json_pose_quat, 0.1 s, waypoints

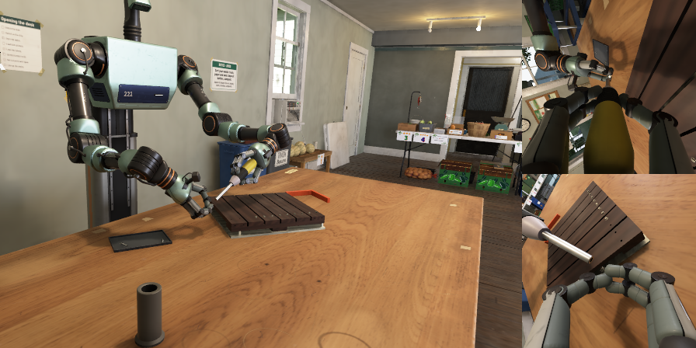R 615 -137 828, 35 71 -61, 51 -69 -51, 0, tips 0 -4 129, 12 3 130, -12 2 130. L 621 -13 910, -4 -87 -50, 27 47 -84, 23, tips 0 21 145, 12 -17 146, -12 -21 146. Base. Camera 1344 -899 1168, -57 79 -21, 80 59 5
{"right": {"position": [0.615, -0.137, 0.828], "rotation": [0.346, -0.880, -0.183, -0.269], "gripper": 0.000, "thumb": [0.000, -0.004, 0.129], "index": [0.012, 0.003, 0.130], "middle": [-0.012, 0.002, 0.130]}, "left": {"position": [0.621, -0.013, 0.910], "rotation": [0.053, 0.127, 0.855, -0.499], "gripper": 0.023, "thumb": [0.000, 0.021, 0.145], "index": [0.012, -0.017, 0.146], "middle": [-0.012, -0.021, 0.146]}, "base": [0.000, 0.000, 0.000]}

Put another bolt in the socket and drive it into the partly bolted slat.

{"right": {"position": [0.616, -0.135, 0.833], "rotation": [0.328, -0.892, -0.180, -0.253], "thumb": [0.000, 0.002, 0.125], "index": [0.012, -0.002, 0.127], "middle": [-0.012, -0.001, 0.127]}, "left": {"position": [0.621, -0.013, 0.911], "rotation": [0.055, 0.127, 0.858, -0.495], "gripper": 0.008, "thumb": [0.000, 0.000, 0.136], "index": [0.012, -0.002, 0.140], "middle": [-0.012, -0.004, 0.140]}}
